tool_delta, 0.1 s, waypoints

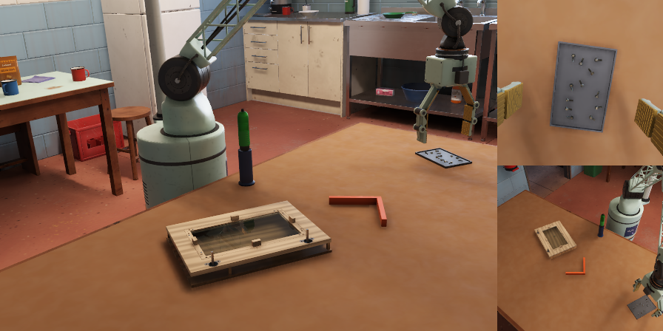R 573 496 1516, -1 100 0, 95 0 32, 150. Base. Camera 574, -2 35 94, 100 5 0

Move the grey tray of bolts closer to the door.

R501503537501500500465 B500500500
